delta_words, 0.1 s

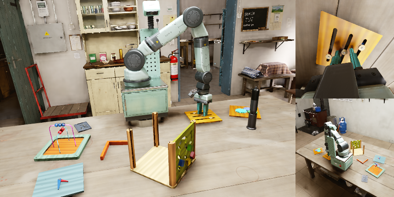R 301 498 1117, 0 100 -1, 60 0 -80, 32. Camera 536, -2 33 95, 100 6 0

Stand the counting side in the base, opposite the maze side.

R down 5 tipaway 0
